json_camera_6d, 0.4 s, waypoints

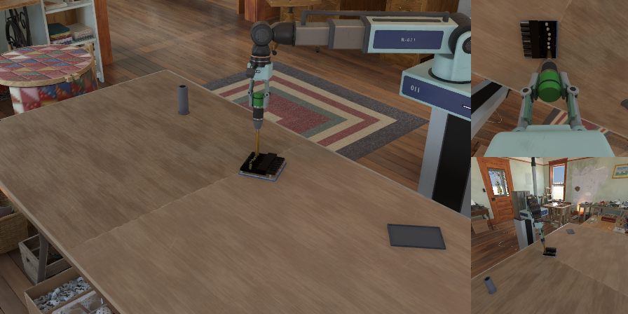R 77 -180 1959, -2 93 37, -94 -14 30, 35. Base. Camera 1040, -1 -86 -50
{"arm": {"position": [0.077, -0.180, 1.959], "rotation": [-0.332, 0.341, -0.879, -0.943, -0.144, 0.300], "gripper": 0.035}, "base": [0.000, 0.000, 0.000]}

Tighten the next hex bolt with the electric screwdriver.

{"arm": {"position": [0.075, -0.173, 1.952], "rotation": [-0.332, 0.386, -0.861, -0.943, -0.156, 0.293], "gripper": 0.020}, "base": [0.000, 0.000, 0.000]}
